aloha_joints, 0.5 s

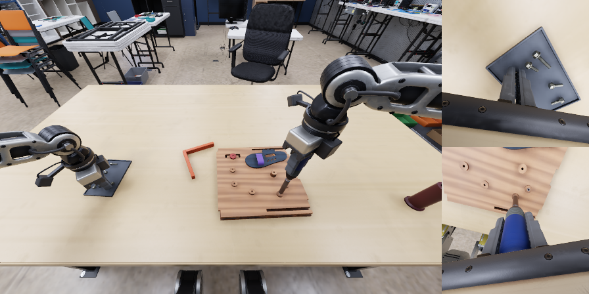R joints 97 54 -96 125 -86 88 40, 353 -187 933, 0 1 -100, 50 -86 -1, 31. L joints 88 72 -116 101 -96 63 -21, 387 383 775, 0 -1 -100, 79 61 -1, 4. Torso joints 375. Base. Head 0 47. Camera 120 0 1248, 68 0 -73, 0 -100 0
[1.541, 1.253, -2.025, 1.767, -1.679, 1.101, -0.374, 0.03, 1.700, 0.950, -1.668, 2.180, -1.495, 1.534, 0.701, 0.29, 0.375, 0.000, 0.000, 0.000, 0.000, 0.819]

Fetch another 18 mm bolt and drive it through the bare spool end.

[1.584, 1.270, -1.981, 1.804, -1.615, 1.160, -0.405, 0.00, 1.689, 0.944, -1.677, 2.182, -1.516, 1.528, 0.708, 0.20, 0.375, 0.000, 0.000, 0.000, 0.000, 0.819]
